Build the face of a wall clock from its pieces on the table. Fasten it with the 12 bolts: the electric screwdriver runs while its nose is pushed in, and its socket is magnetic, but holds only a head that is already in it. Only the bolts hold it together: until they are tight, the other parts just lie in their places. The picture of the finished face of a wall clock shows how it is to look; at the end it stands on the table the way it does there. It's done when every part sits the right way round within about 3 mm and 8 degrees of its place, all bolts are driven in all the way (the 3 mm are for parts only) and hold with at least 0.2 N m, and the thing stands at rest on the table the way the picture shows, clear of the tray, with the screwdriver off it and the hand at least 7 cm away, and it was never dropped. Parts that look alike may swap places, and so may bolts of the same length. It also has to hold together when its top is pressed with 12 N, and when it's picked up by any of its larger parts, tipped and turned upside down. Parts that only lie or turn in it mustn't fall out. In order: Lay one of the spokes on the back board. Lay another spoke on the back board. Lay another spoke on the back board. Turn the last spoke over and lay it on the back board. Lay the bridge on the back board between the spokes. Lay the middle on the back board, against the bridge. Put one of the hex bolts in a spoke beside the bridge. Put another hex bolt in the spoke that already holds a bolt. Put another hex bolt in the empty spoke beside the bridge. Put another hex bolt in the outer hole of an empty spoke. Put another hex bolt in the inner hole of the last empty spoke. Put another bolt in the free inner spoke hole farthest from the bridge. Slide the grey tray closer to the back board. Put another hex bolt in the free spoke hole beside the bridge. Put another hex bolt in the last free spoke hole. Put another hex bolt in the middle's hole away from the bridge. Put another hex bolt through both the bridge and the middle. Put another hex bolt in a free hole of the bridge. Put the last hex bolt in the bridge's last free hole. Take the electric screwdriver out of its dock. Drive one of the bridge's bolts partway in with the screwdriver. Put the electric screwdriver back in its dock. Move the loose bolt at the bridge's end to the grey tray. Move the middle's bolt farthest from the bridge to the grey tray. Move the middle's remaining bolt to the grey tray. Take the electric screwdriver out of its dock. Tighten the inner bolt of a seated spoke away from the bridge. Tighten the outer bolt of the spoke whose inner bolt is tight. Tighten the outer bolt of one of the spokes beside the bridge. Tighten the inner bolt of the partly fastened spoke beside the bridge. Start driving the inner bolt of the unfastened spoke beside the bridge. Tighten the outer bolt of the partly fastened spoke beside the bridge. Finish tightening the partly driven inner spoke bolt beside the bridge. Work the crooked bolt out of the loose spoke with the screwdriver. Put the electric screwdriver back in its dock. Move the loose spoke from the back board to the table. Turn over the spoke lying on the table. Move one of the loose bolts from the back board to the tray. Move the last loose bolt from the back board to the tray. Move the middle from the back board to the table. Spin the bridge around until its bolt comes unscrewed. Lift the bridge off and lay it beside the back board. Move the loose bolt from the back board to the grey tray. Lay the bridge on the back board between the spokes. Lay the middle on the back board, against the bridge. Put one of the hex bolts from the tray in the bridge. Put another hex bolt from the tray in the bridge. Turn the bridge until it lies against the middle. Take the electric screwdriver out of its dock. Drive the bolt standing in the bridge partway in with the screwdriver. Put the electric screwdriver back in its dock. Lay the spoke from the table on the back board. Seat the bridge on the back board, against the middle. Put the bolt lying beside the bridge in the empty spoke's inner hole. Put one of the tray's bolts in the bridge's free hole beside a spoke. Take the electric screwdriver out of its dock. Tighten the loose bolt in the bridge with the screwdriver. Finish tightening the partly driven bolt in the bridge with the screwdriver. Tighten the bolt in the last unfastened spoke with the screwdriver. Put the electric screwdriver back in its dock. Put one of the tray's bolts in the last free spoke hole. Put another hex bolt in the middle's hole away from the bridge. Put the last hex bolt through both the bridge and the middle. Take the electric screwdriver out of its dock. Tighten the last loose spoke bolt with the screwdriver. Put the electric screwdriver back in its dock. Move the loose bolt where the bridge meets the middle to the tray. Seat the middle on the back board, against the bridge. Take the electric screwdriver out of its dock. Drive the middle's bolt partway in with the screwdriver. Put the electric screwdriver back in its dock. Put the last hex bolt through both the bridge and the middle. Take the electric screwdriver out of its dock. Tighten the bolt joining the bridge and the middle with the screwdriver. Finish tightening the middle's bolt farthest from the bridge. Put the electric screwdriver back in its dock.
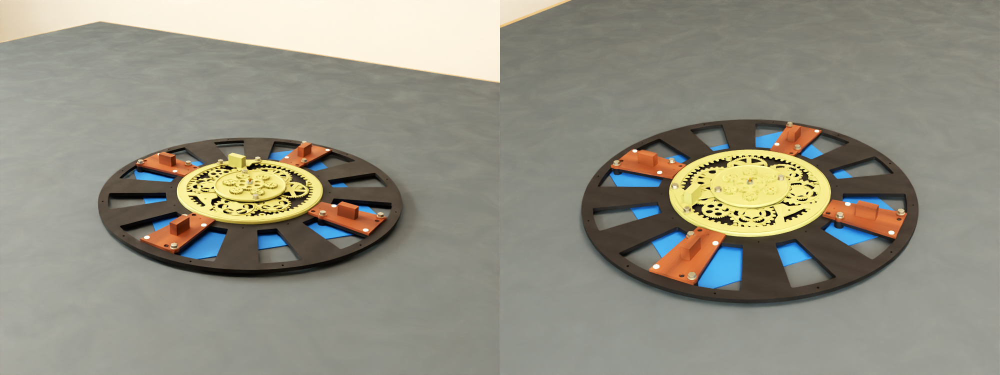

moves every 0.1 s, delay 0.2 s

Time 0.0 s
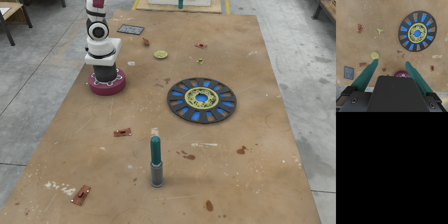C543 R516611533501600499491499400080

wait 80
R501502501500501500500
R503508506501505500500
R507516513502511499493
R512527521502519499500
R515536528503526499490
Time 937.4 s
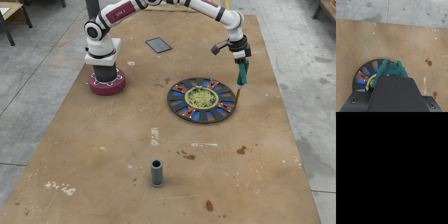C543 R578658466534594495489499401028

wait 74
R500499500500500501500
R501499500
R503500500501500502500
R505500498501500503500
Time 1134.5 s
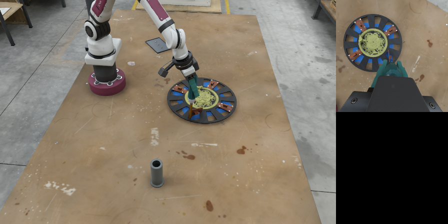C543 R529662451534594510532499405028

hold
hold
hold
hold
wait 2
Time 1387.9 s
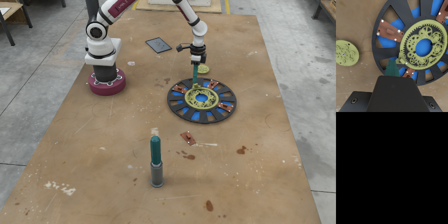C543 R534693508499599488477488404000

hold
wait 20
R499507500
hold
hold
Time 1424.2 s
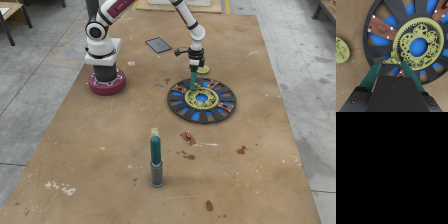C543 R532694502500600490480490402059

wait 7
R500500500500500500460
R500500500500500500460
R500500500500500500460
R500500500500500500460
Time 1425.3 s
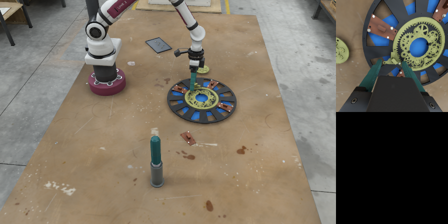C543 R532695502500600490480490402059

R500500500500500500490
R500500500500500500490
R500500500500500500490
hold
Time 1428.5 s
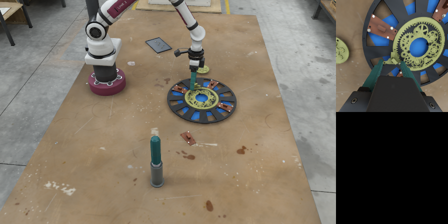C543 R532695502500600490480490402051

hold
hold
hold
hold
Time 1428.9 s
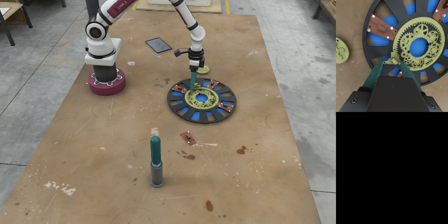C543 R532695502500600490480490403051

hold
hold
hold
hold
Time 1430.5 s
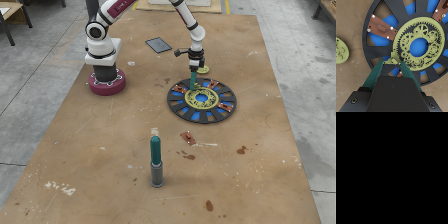C543 R532695502500599490480490403051

hold
hold
hold
hold
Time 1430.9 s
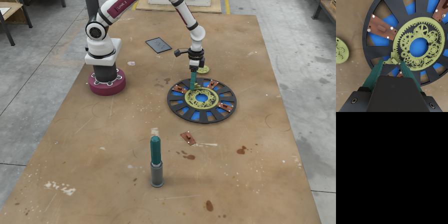C543 R532695502500600490480490403051

hold
hold
hold
hold
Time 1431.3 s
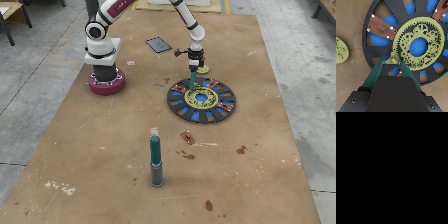C543 R532695502500600490480490403051

hold
hold
hold
hold
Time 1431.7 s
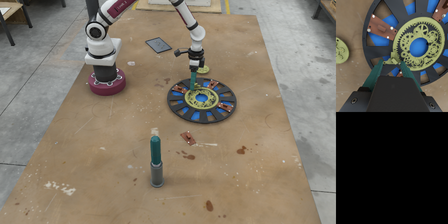C543 R532695502500600490480490403051

hold
hold
hold
hold
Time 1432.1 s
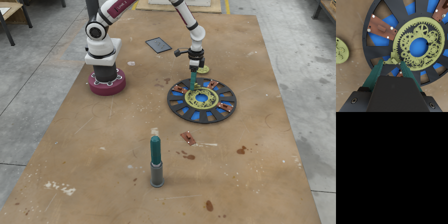C543 R532695502500600490480490403051

hold
hold
hold
hold
hold
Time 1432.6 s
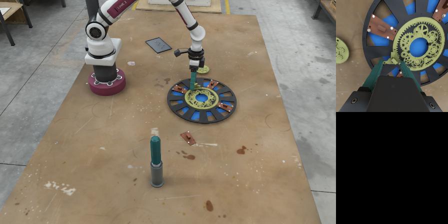C543 R532695502500600490480490402051

hold
hold
hold
hold
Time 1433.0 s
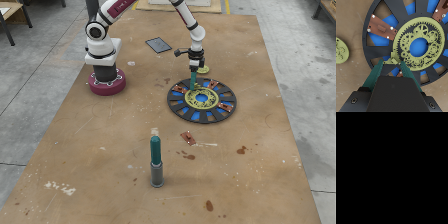C543 R532695502500599490480490403051

hold
hold
hold
hold
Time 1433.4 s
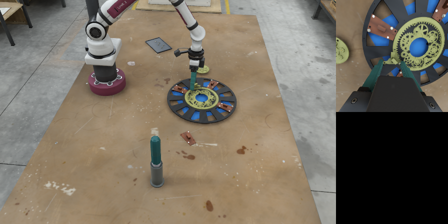C543 R532695502500599490480490403051

hold
hold
hold
hold
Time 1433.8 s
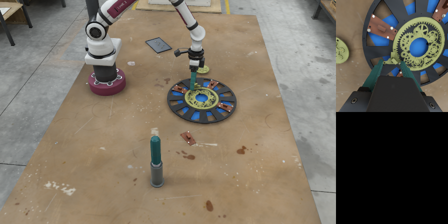C543 R532695502500600490480490403051

hold
hold
hold
hold
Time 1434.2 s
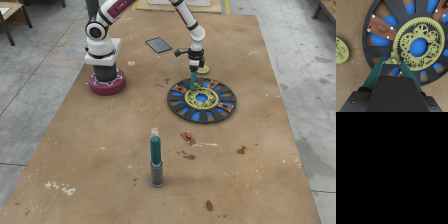C543 R532695502500600490480490403051

hold
hold
hold
hold
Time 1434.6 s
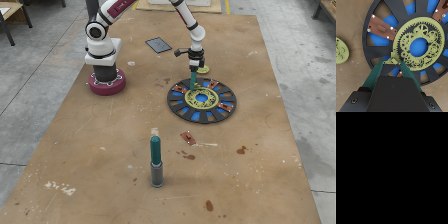C543 R532695502500599490480490403051

hold
hold
hold
hold
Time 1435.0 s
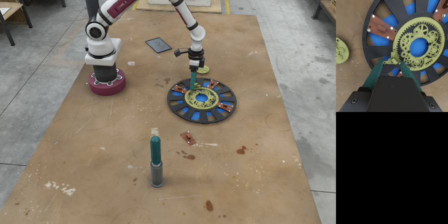C543 R532695502500600490480490403051

hold
hold
hold
hold
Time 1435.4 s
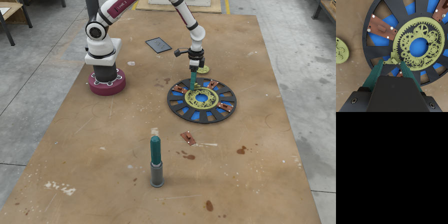C543 R532695502500600490480490403051

hold
hold
hold
hold
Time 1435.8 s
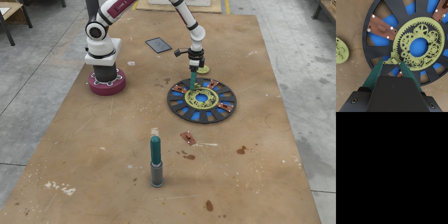C543 R532695502500599490480490403051

hold
hold
hold
hold
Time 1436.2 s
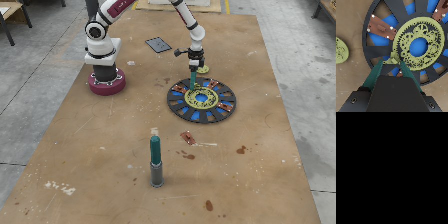C543 R532695502500599490480490403051

hold
hold
hold
hold
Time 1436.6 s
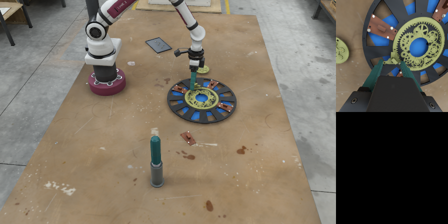C543 R532695502500599490480490403051

hold
hold
hold
hold
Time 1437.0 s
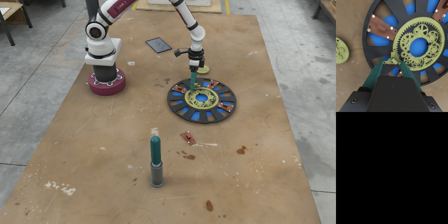C543 R532695502500600490480490403051

hold
hold
hold
hold
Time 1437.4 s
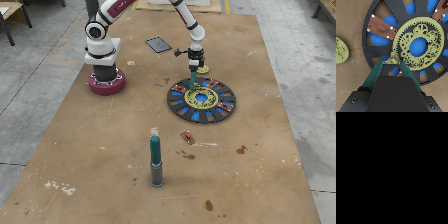C543 R532695502500599490480490403051

hold
hold
hold
hold
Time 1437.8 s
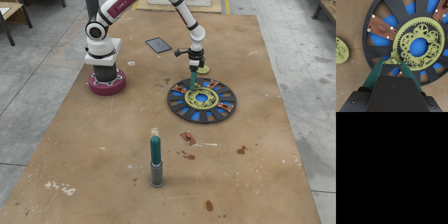C543 R532695502500600490480490403051

hold
hold
hold
hold
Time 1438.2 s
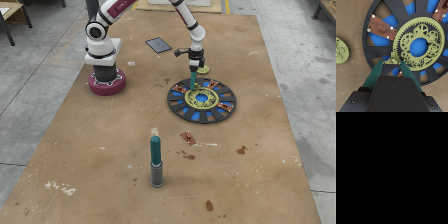C543 R532695502500599490480490403051

hold
hold
hold
hold
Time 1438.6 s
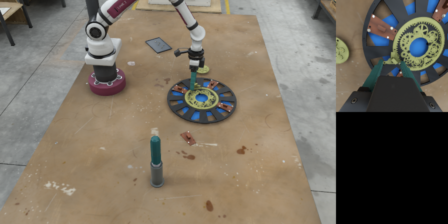C543 R532695502500600490480490403051

hold
hold
hold
hold
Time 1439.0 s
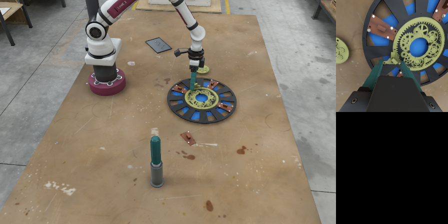C543 R532695502500599490480490403051

hold
hold
hold
hold
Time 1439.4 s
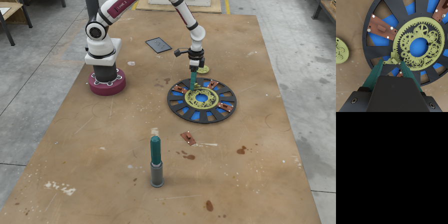C543 R532695502500599490480490403051

hold
hold
hold
hold
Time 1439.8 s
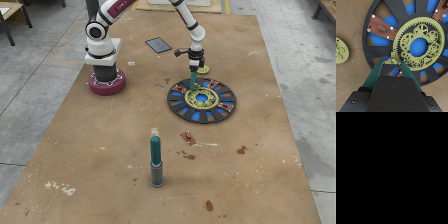C543 R532695502500599490480490403051

hold
hold
hold
hold
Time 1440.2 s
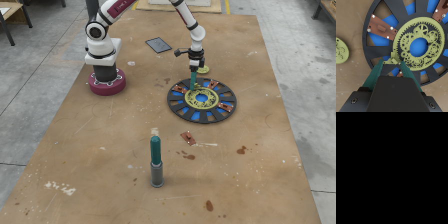C543 R532695502500599490480490403051

hold
hold
hold
hold
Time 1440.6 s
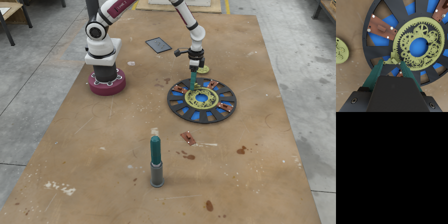C543 R532695502500599490480490403051

hold
hold
hold
hold
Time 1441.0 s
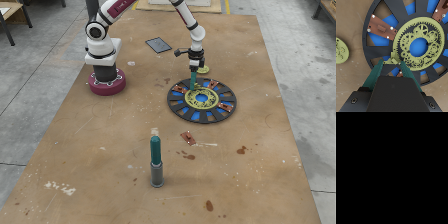C543 R532695502500599490480490403051

hold
hold
hold
hold
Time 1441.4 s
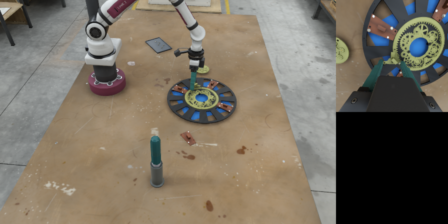C543 R532695502500599490480490403051

hold
hold
hold
hold
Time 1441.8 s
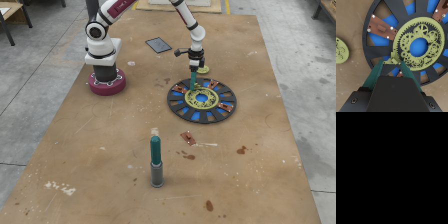C543 R532695502500599490480490403051

hold
hold
hold
hold
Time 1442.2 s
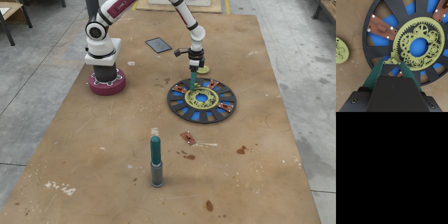C543 R532695502500599490480490403051

hold
hold
hold
hold
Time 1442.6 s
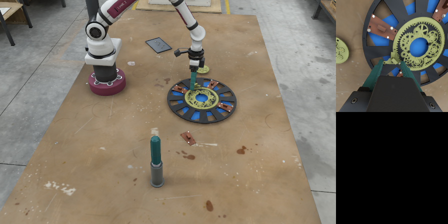C543 R532695502500599490480490403051

hold
hold
hold
hold
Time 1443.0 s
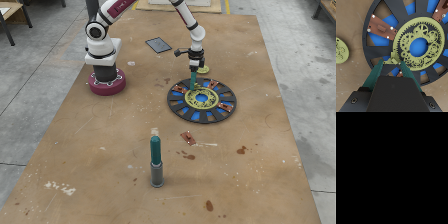C543 R532695502500599490480490403051

hold
hold
hold
hold
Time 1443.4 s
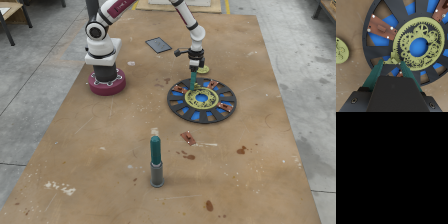C543 R532695502500599490480490403051

hold
hold
hold
hold
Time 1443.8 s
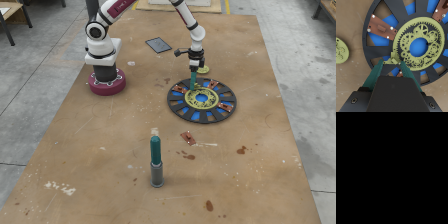C543 R532695502500599490480490403051

hold
hold
hold
hold
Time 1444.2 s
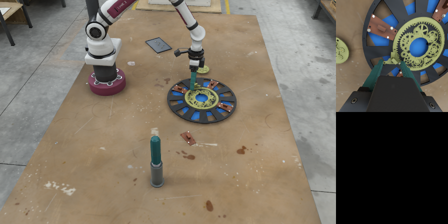C543 R532695502500599490480490403051

hold
hold
hold
hold
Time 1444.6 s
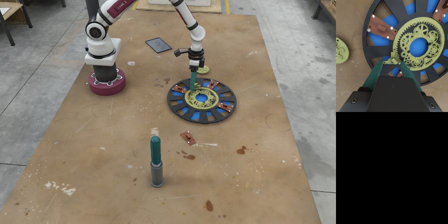C543 R532695502500599490480490403051

hold
hold
hold
hold
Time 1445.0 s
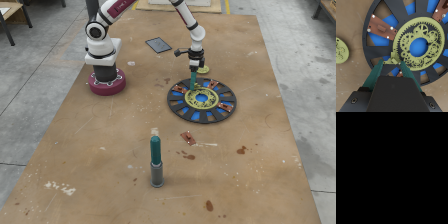C543 R532695502500600490480490403051

hold
hold
hold
hold
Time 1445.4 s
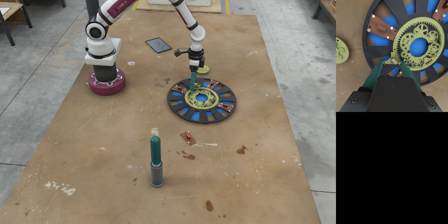C543 R532695502500599490480490403051

hold
hold
hold
hold
hold
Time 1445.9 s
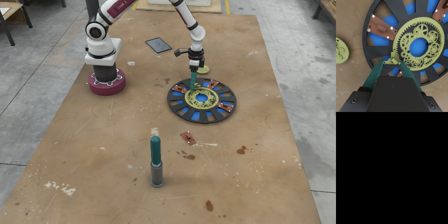C543 R532695502500599490480490403051

hold
hold
hold
hold
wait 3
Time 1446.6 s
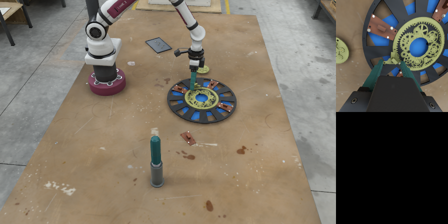C543 R532695502500599490480490403051

hold
hold
hold
hold
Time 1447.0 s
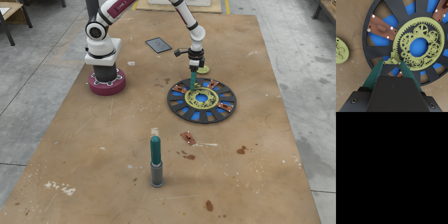C543 R532695502500599490480490403051

hold
hold
hold
hold
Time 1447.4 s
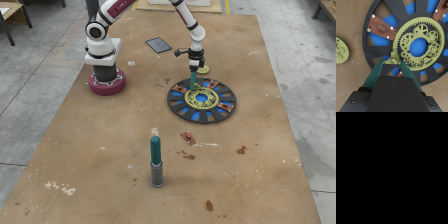C543 R532695502500599490480490403051

hold
hold
hold
hold
